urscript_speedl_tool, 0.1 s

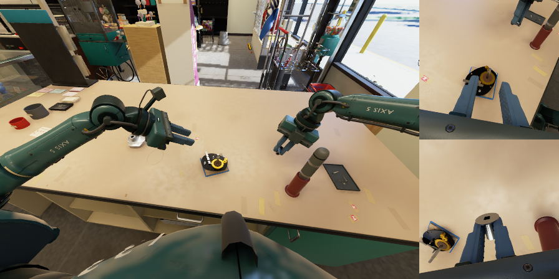R 258 405 370, -28 96 2, 84 25 -48, 14. L -66 309 334, 73 62 29, 33 5 -94, 32. Base. Camera 504, 0 69 72, 100 0 0

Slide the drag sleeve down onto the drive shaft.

speedl(in_tool([-0.132, -0.162, 0.007, 0.39, -0.70, 0.72]), a=5) # right
rq_move(255) # right
speedl(in_tool([0.194, 0.051, 0.021, 0.13, -0.72, 0.03]), a=5) # left
rq_move(179) # left
set_base([0.000, 0.000, 0.00])
